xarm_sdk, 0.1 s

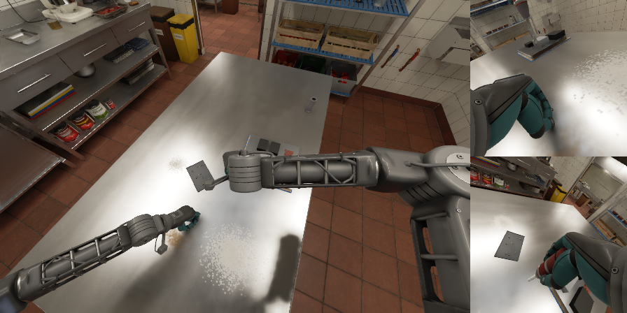R 463 19 975, -5 1 -100, 98 21 -5, 27, tips 14 26 124, 23 67 125, 5 68 126, -11 43 56. L 332 177 757, -14 -20 -97, -79 61 -2, 0, tips 18 -39 106, 19 -51 108, 7 -43 71, -10 -40 63. Base. Head 1 58. Camera 228 1 1478, 52 1 -85, 1 -100 0
right.set_servo_cartesian([463.4, 18.8, 975.5, -177.2, -1.1, 101.9])
right.set_gripper_position(238)
right.move_thumb(14.2, 26.0, 124.4)
right.move_index(23.3, 67.4, 125.2)
right.move_middle(5.5, 68.3, 125.6)
right.move_ring(-10.6, 42.9, 55.7)
left.set_servo_cartesian([332.3, 177.0, 757.2, -179.1, -14.0, -128.0])
left.set_gripper_position(0)
left.move_thumb(17.6, -39.0, 106.1)
left.move_index(19.1, -51.4, 108.0)
left.move_middle(6.6, -43.2, 71.5)
left.move_ring(-10.1, -40.2, 62.9)
base.move(0.0, 0.0, 0.0)
head.move(0.7, 58.4)

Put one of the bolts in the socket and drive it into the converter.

right.set_servo_cartesian([463.7, 18.9, 976.6, -177.3, -1.1, 101.9])
right.set_gripper_position(108)
right.move_thumb(17.5, 57.1, 113.3)
right.move_index(21.5, 51.2, 120.1)
right.move_middle(5.8, 53.4, 120.3)
left.set_servo_cartesian([333.3, 177.1, 766.2, -179.1, -13.9, -128.0])
left.move_thumb(18.6, -45.0, 103.1)
left.move_index(20.1, -45.1, 104.3)
left.move_middle(6.6, -43.2, 69.1)
left.move_ring(-10.1, -40.2, 60.6)
base.move(0.1, 0.0, 0.0)
head.move(0.8, 58.5)
